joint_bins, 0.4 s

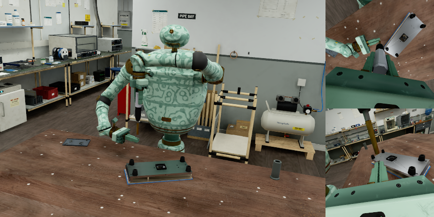R joints 10 42 -36 99 147 -56 92, 373 -98 885, 16 98 -8, 99 -16 -1, 2. L joints 116 -3 -95 90 142 -102 84, 376 -91 1103, 0 1 -100, 63 78 0, 29. Torso joints 347. Base. Camera 1757 454 1515, -92 -27 -29, -30 95 5

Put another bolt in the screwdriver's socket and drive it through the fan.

128 128 128 128 128 128 128 0 127 129 128 129 127 129 128 45 128 128 128 128
